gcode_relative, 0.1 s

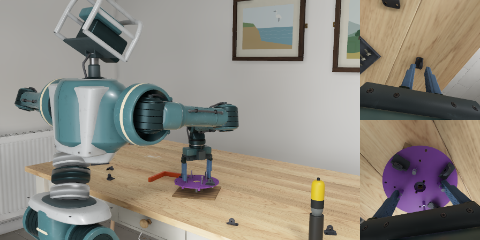R 506 -15 65, 0 1 -100, 93 -36 0, 99. L 350 610 59, 0 0 -100, -96 -27 0, 24. Base. Camera -771 -1121 543, 72 68 -14, 68 -73 0

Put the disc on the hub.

T1 G91 G1 X0.0 Y0.0 Z0.0 A0.0 B0.0 C0.0 S90.0
T2 G91 G1 X-0.2 Y0.7 Z-0.1 A-0.1 B-0.1 C0.2 S23.5
